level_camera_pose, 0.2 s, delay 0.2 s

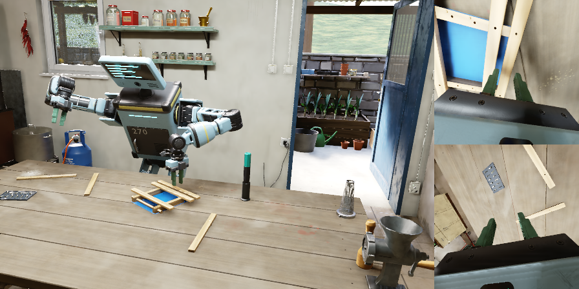R -803 363 1695, -10 90 -41, 21 43 88, 48. L -179 623 1565, 0 100 0, 67 0 74, 33. Base. Camera 691, 1 26 97, 100 -3 0
R299591674490590459521543588048 L455656641500600500567500574033 B500500500

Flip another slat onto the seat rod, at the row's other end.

L455648642500600500567499574044
